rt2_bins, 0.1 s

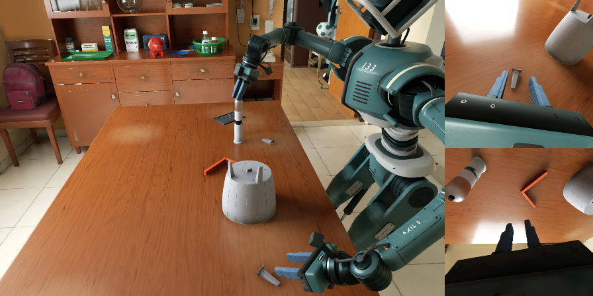R 509 -185 270, 39 16 -91, -39 92 0, 25. L 438 494 84, 64 -57 -52, -66 -75 1, 44. Base. Camera 593 1052 716, -1 -88 -48, -100 3 -3

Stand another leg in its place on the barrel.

0 128 128 128 128 128 128 198 129 127 125 128 128 128 153 128 128 128
